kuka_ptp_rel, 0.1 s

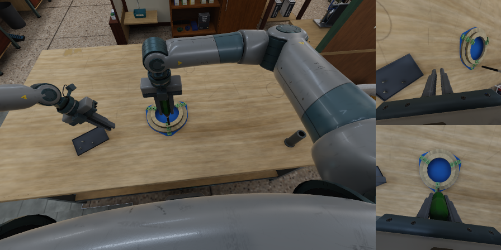R joints 80 13 -90 106 -102 90 -87, 509 37 170, 2 1 -100, 0 -100 -1, 34. L joints 91 60 -126 105 -71 40 39, 521 302 70, -1 -45 -90, 18 -88 44, 13. Torso joints 756. Camera 123 -5 704, 50 -6 -86, -11 -99 0

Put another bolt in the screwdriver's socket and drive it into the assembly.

R: PTP_REL {A1 0.03, A2 -0.01, A3 0.03, A4 -0.03, A5 0.05, A6 0.02, A7 -0.03}
R: GRIP(23.6)
L: PTP_REL {A1 -0.48, A2 0.67, A3 1.06, A4 0.08, A5 -2.42, A6 1.87, A7 7.85}
